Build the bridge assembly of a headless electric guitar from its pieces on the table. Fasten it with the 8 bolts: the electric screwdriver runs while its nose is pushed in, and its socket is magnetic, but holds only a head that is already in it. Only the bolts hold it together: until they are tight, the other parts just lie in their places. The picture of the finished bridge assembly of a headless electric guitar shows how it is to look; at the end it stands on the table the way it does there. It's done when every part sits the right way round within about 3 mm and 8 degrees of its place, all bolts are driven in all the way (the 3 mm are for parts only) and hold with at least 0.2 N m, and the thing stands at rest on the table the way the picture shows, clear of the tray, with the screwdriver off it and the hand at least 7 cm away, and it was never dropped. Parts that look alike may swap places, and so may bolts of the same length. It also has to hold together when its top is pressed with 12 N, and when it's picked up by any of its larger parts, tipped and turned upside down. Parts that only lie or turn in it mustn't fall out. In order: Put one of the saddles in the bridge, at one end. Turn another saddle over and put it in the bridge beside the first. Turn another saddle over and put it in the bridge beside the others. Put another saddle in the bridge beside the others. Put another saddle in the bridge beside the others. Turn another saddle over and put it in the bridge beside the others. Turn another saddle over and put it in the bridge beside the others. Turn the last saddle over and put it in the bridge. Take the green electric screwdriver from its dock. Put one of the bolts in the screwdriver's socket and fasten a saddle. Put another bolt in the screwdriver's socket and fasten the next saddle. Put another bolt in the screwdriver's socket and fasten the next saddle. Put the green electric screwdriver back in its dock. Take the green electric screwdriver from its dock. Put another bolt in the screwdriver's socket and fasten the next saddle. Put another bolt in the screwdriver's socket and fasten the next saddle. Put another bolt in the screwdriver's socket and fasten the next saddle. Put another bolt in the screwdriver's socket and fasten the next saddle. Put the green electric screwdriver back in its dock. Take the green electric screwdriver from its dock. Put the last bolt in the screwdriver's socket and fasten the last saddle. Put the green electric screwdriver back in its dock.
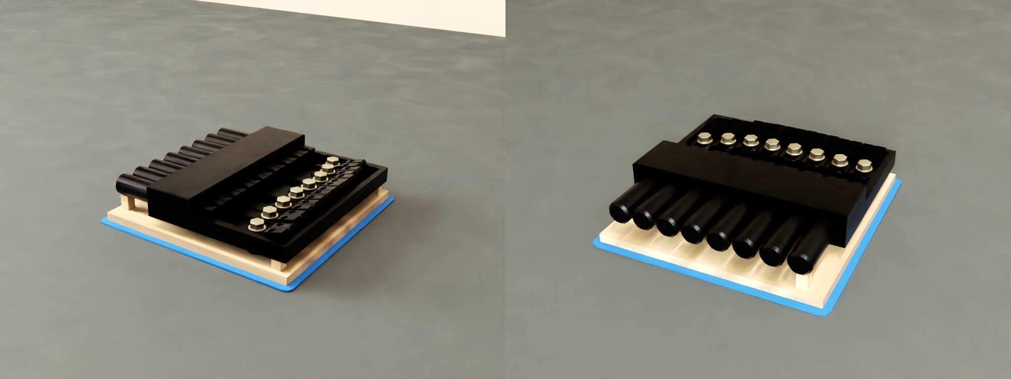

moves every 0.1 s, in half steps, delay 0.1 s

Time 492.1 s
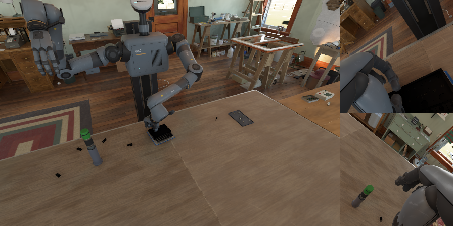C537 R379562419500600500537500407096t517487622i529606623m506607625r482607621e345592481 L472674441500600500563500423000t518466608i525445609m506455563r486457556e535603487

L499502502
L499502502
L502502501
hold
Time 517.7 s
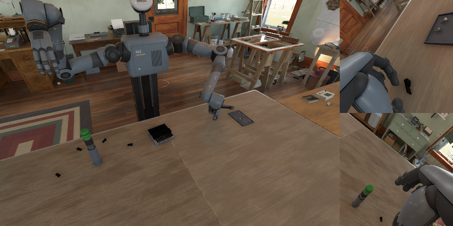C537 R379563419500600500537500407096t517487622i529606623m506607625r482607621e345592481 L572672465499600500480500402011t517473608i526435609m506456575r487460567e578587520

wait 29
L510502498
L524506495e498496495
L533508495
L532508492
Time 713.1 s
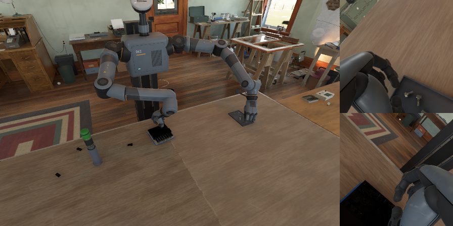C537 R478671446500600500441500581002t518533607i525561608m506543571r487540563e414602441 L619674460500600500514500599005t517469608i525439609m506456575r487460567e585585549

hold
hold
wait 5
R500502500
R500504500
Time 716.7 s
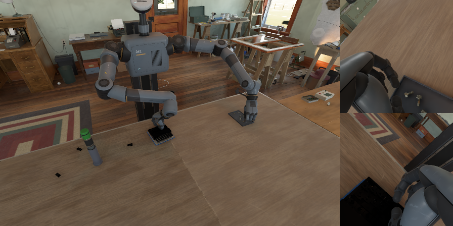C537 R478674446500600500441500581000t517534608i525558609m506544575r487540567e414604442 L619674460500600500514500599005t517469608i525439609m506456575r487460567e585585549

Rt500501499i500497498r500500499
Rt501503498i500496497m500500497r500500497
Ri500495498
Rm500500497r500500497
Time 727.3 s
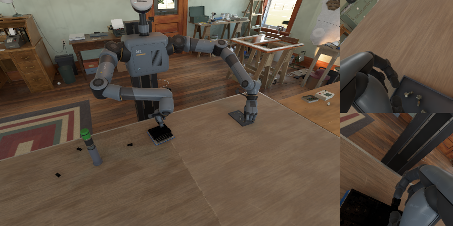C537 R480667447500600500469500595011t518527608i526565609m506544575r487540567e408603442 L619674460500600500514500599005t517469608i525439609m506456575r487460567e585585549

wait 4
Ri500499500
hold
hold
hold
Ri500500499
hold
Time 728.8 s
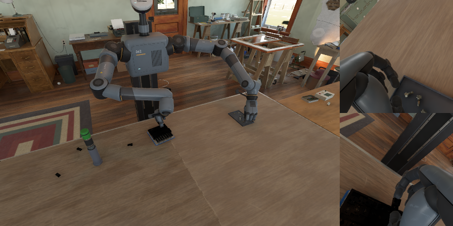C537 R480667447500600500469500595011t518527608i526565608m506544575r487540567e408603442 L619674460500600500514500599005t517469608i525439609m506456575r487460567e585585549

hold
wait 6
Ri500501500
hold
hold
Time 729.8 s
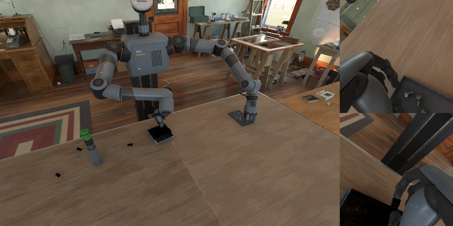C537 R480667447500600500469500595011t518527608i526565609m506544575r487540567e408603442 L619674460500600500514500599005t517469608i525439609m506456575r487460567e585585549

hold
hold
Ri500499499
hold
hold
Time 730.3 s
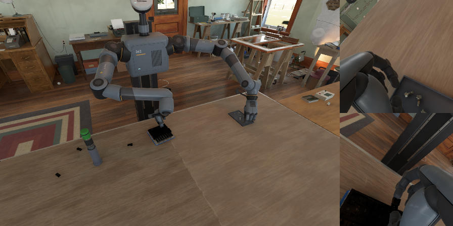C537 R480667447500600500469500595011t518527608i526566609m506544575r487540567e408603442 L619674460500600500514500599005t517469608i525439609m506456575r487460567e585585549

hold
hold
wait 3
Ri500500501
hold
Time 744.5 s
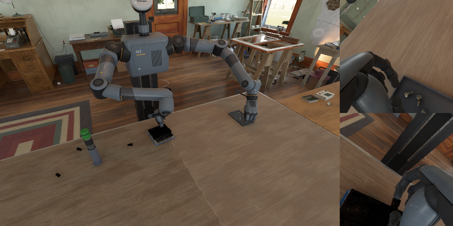C537 R480667447500600500469500595010t518527608i526564609m506544575r487540567e408603442 L619674460500600500514500599005t517469608i525439609m506456575r487460567e585585549

hold
hold
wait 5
Ri500500499
hold
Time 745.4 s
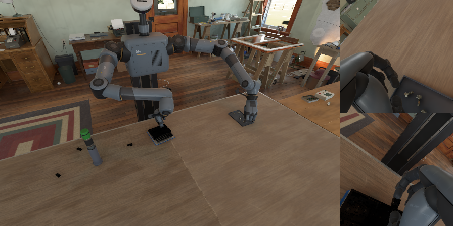C537 R480667447500600500469500595011t518527608i526565609m506544575r487540567e408603442 L619674460500600500514500599005t517469608i525439609m506456575r487460567e585585549

hold
hold
hold
Ri500500501
hold
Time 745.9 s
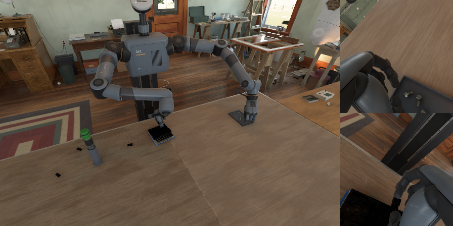C537 R480667447500600500469500595011t518527608i526565608m506544575r487540567e408603442 L619674460500600500514500599005t517469608i525439609m506456575r487460567e585585549

hold
Ri500499500
hold
hold
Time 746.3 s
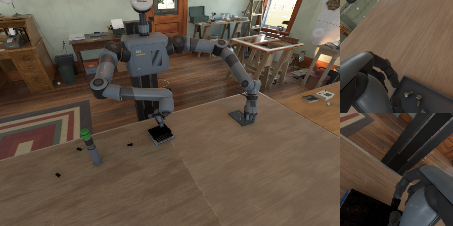C537 R480667447500600500469500595011t518527608i526565609m506544575r487540567e408603442 L619674460500600500514500599005t517469608i525439609m506456575r487460567e585585549

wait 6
Ri500501500
hold
hold
hold
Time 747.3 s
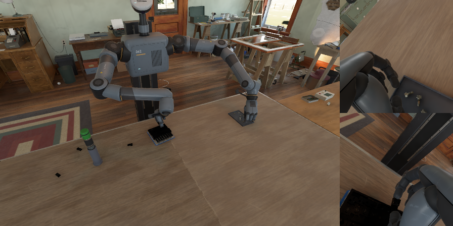C537 R480667447500600500469500595011t518527608i526565609m506544575r487540567e408603442 L619674460500600500514500599005t517469608i525439609m506456575r487460567e585585549

hold
hold
hold
Ri500499499
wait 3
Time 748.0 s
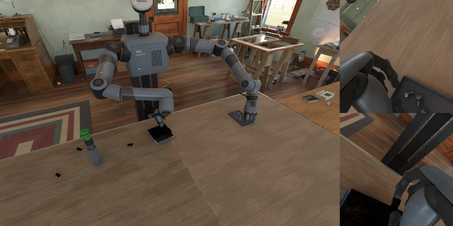C537 R480667447500600500469500595011t518527608i526565608m506544575r487540567e408603442 L619674460500600500514500599005t517469608i525439609m506456575r487460567e585585549

hold
Ri500500501
hold
hold
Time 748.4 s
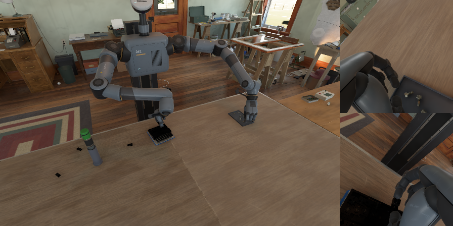C537 R480667447500600500469500595011t518527608i526565609m506544575r487540567e408603442 L619674460500600500514500599005t517469608i525439609m506456575r487460567e585585549

hold
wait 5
Ri500500499
hold
hold
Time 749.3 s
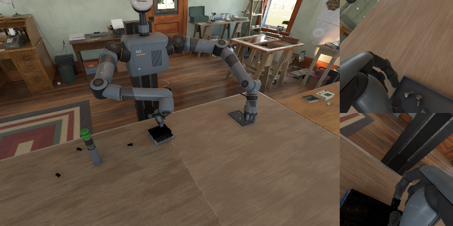C537 R480667447500600500469500595011t518527608i526565609m506544575r487540567e408603442 L619674460500600500514500599005t517469608i525439609m506456575r487460567e585585549

hold
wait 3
Ri500500501
hold
hold
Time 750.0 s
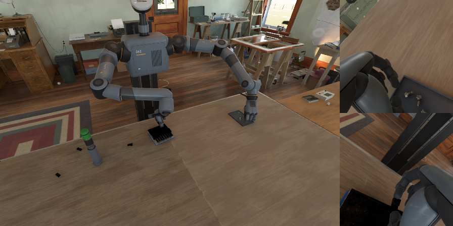C537 R480667447500600500469500595011t518527608i526565609m506544575r487540567e408603442 L619674460500600500514500599005t517469608i525439609m506456575r487460567e585585549

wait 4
Ri500500499
hold
hold
hold
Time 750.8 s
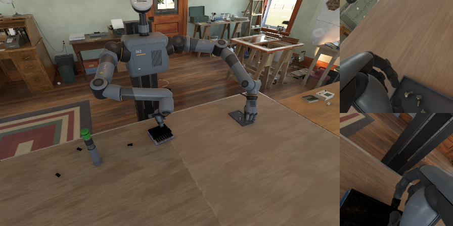C537 R480667447500600500469500595011t518527608i526565609m506544575r487540567e408603442 L619674460500600500514500599005t517469608i525439609m506456575r487460567e585585549

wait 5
Ri500500501
hold
hold
hold
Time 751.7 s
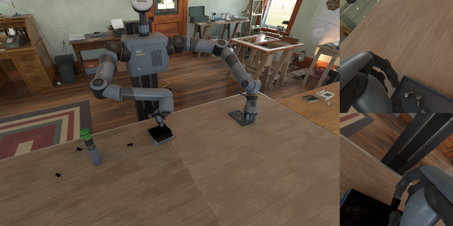C537 R480667447500600500469500595011t518527608i526565609m506544575r487540567e408603442 L619674460500600500514500599005t517469608i525439609m506456575r487460567e585585549

hold
hold
Ri500500499
hold
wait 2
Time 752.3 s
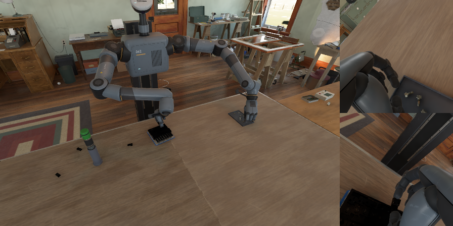C537 R480667447500600500469500595011t518527608i526565609m506544575r487540567e408603442 L619674460500600500514500599005t517469608i525439609m506456575r487460567e585585549

hold
hold
hold
hold
Ri500499500
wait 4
Ri500500501
Ri500501501
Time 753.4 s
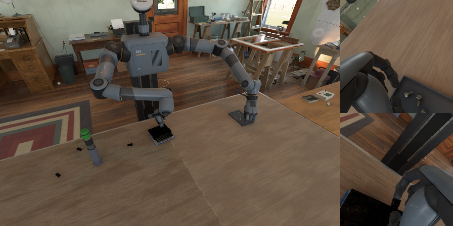C537 R480667447500600500469500595010t518527608i526564609m506544575r487540567e408603442 L619674460500600500514500599005t517469608i525439609m506456575r487460567e585585549

hold
hold
hold
Ri500500499
hold
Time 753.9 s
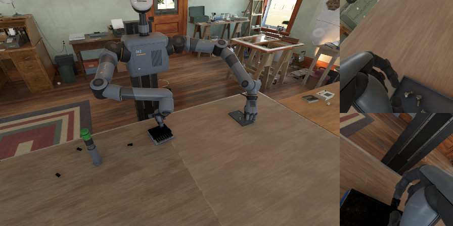C537 R480667447500600500469500595011t518527608i526565610m506544575r487540567e408603442 L619674460500600500514500599005t517469608i525439609m506456575r487460567e585585549

hold
hold
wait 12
Ri500499501
hold
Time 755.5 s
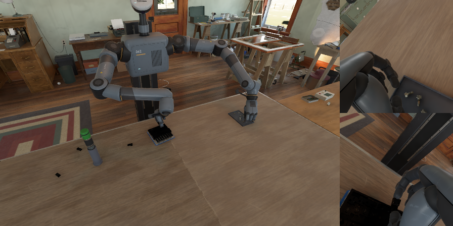C537 R480667447500600500469500595011t518527608i526565609m506544575r487540567e408603442 L619674460500600500514500599005t517469608i525439609m506456575r487460567e585585549

hold
hold
hold
Ri500500499
Ri500501499
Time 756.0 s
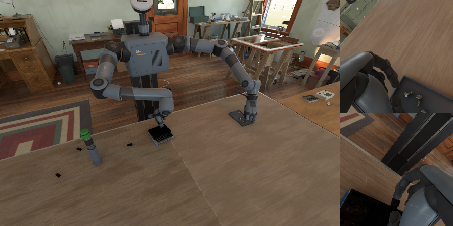C537 R480667447500600500469500595010t518527608i526564610m506544575r487540567e408603442 L619674460500600500514500599005t517469608i525439609m506456575r487460567e585585549

hold
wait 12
Ri500499500
hold
hold
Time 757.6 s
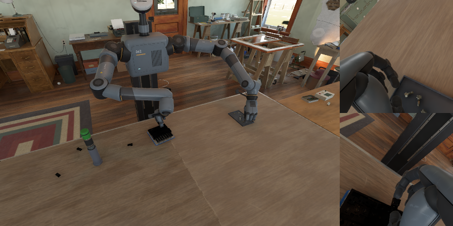C537 R480667447500600500469500595011t518527608i526565609m506544575r487540567e408603442 L619674460500600500514500599005t517469608i525439609m506456575r487460567e585585549

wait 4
Ri500501500
hold
hold
hold
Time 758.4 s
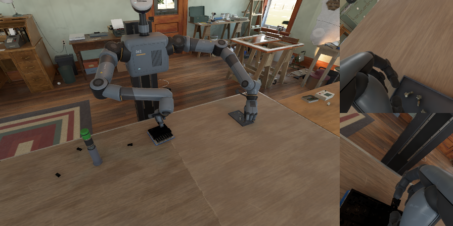C537 R480667447500600500469500595011t518527608i526565609m506544575r487540567e408603442 L619674460500600500514500599005t517469608i525439609m506456575r487460567e585585549

hold
hold
hold
hold
Ri500499500
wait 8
Ri500501500
hold
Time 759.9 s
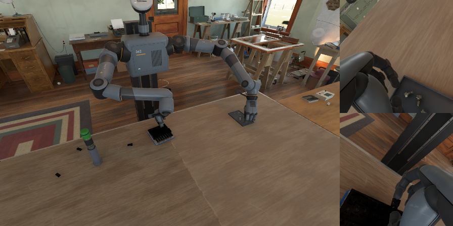C537 R480667447500600500469500595011t518527608i526565609m506544575r487540567e408603442 L619674460500600500514500599005t517469608i525439609m506456575r487460567e585585549

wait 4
Ri500499500
hold
hold
hold
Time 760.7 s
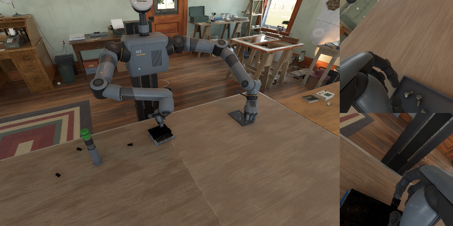C537 R480667447500600500469500595011t518527608i526565609m506544575r487540567e408603442 L619674460500600500514500599005t517469608i525439609m506456575r487460567e585585549

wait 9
Ri500501500
hold
hold
Ri500500499
hold
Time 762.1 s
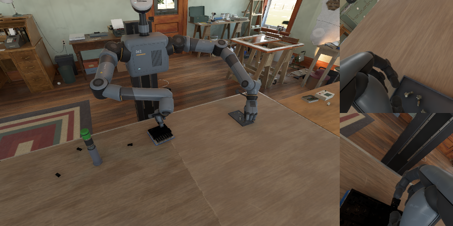C537 R480667447500600500469500595011t518527608i526566609m506544575r487540567e408603442 L619674460500600500514500599005t517469608i525439609m506456575r487460567e585585549

hold
hold
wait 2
Ri500499501
hold
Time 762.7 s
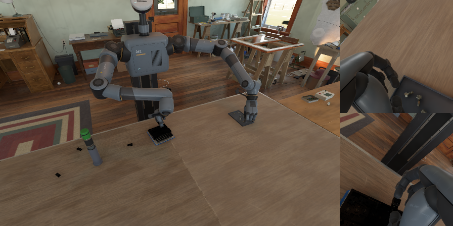C537 R480667447500600500469500595011t518527608i526566608m506544575r487540567e408603442 L619674460500600500514500599005t517469608i525439609m506456575r487460567e585585549

hold
hold
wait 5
Ri500501500
hold
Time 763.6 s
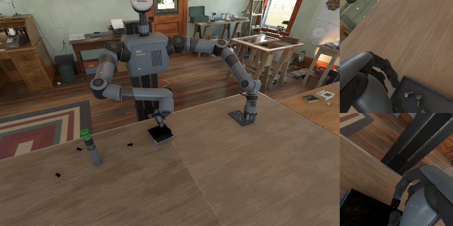C537 R480667447500600500469500595011t518527608i526565609m506544575r487540567e408603442 L619674460500600500514500599005t517469608i525439609m506456575r487460567e585585549

Ri500501499
hold
hold
hold
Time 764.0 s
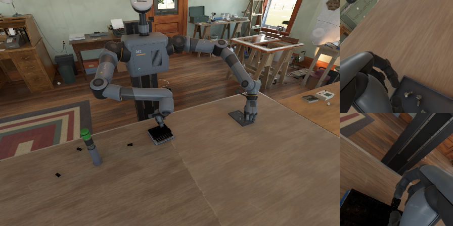C537 R480667447500600500469500595011t518527608i526566608m506544575r487540567e408603442 L619674460500600500514500599005t517469608i525439609m506456575r487460567e585585549

Ri500499500
hold
hold
Ri500500501
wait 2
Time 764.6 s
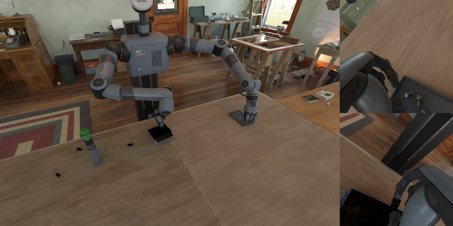C537 R480667447500600500469500595011t518527608i526565609m506544575r487540567e408603442 L619674460500600500514500599005t517469608i525439609m506456575r487460567e585585549

hold
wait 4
Ri500499499
hold
hold
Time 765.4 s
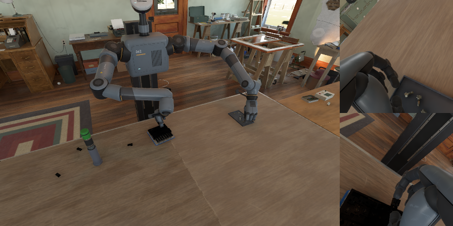C537 R480667447500600500469500595011t518527608i526565609m506544575r487540567e408603442 L619674460500600500514500599005t517469608i525439609m506456575r487460567e585585549

hold
hold
hold
Ri500501500
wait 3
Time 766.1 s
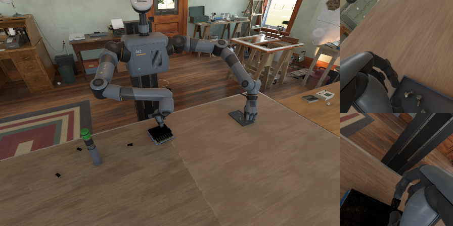C537 R480667447500600500469500595011t518527608i526565609m506544575r487540567e408603442 L619674460500600500514500599005t517469608i525439609m506456575r487460567e585585549

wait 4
Ri500500501
hold
Ri500499500
hold
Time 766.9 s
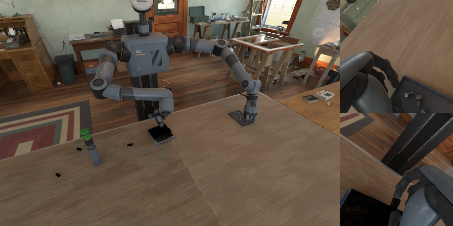C537 R480667447500600500469500595011t518527608i526566609m506544575r487540567e408603442 L619674460500600500514500599005t517469608i525439609m506456575r487460567e585585549

hold
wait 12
Ri500501500
hold
hold
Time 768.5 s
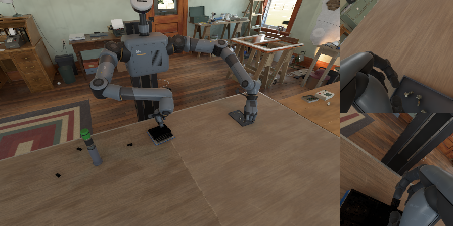C537 R480667447500600500469500595011t518527608i526565609m506544575r487540567e408603442 L619674460500600500514500599005t517469608i525439609m506456575r487460567e585585549

hold
hold
Ri500499500
hold
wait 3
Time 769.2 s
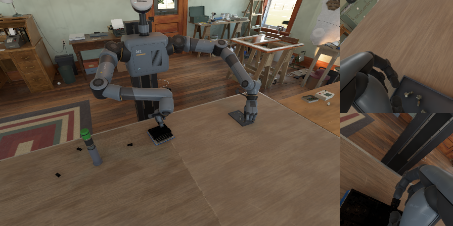C537 R480667447500600500469500595011t518527608i526565609m506544575r487540567e408603442 L619674460500600500514500599005t517469608i525439609m506456575r487460567e585585549

hold
hold
Ri500500499
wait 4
Ri500500501
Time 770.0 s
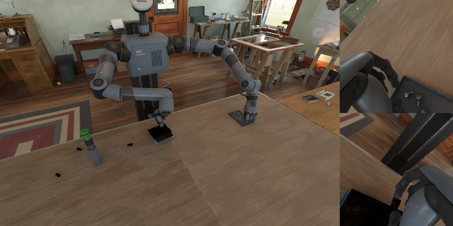C537 R480667447500600500469500595011t518527608i526565608m506544575r487540567e408603442 L619674460500600500514500599005t517469608i525439609m506456575r487460567e585585549

hold
hold
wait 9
Ri500500499
hold
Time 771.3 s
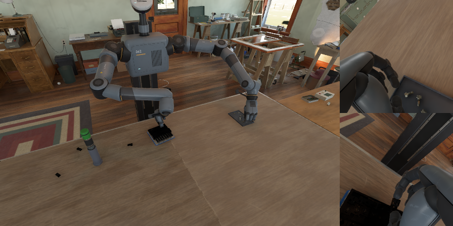C537 R480667447500600500469500595011t518527608i526565609m506544575r487540567e408603442 L619674460500600500514500599005t517469608i525439609m506456575r487460567e585585549

hold
hold
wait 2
Ri500501501
hold
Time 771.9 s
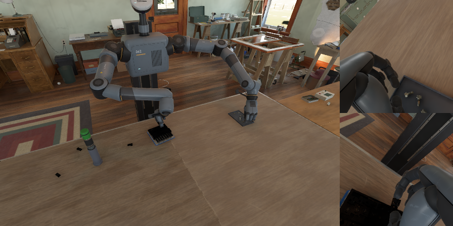C537 R480667447500600500469500595011t518527608i526565608m506544575r487540567e408603442 L619674460500600500514500599005t517469608i525439609m506456575r487460567e585585549

hold
hold
Ri500499500
hold
hold
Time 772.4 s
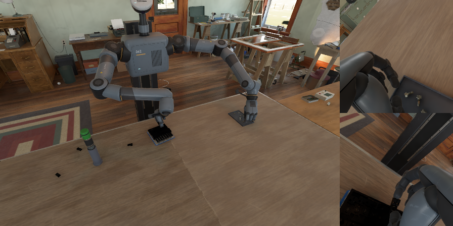C537 R480667447500600500469500595011t518527608i526566609m506544575r487540567e408603442 L619674460500600500514500599005t517469608i525439609m506456575r487460567e585585549

hold
hold
Ri500500499
hold
hold
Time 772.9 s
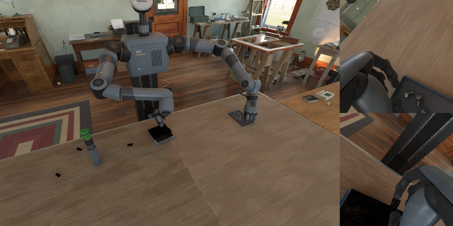C537 R480667447500600500469500595011t518527608i526565609m506544575r487540567e408603442 L619674460500600500514500599005t517469608i525439609m506456575r487460567e585585549

hold
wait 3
Ri500500501
hold
hold
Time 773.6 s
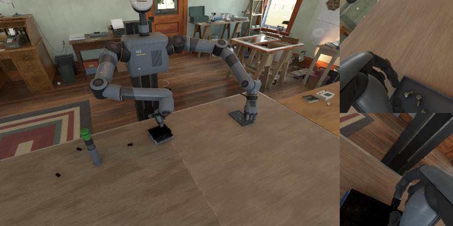C537 R480667447500600500469500595011t518527608i526565609m506544575r487540567e408603442 L619674460500600500514500599005t517469608i525439609m506456575r487460567e585585549

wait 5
Ri500500499
hold
hold
hold
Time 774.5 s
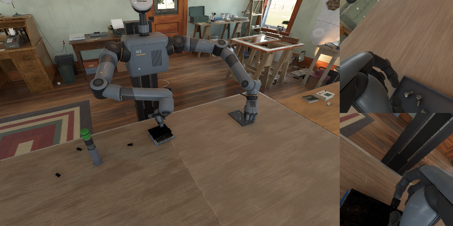C537 R480667447500600500469500595011t518527608i526565609m506544575r487540567e408603442 L619674460500600500514500599005t517469608i525439609m506456575r487460567e585585549

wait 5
Ri500500501
hold
hold
hold
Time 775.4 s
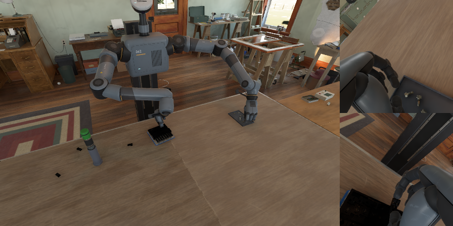C537 R480667447500600500469500595011t518527608i526565609m506544575r487540567e408603442 L619674460500600500514500599005t517469608i525439609m506456575r487460567e585585549

hold
hold
Ri500499499
hold
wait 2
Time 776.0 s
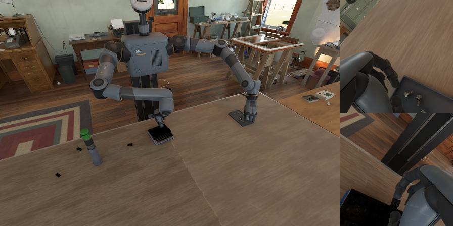C537 R480667447500600500469500595011t518527608i526565609m506544575r487540567e408603442 L619674460500600500514500599005t517469608i525439609m506456575r487460567e585585549

hold
hold
hold
Ri500501500
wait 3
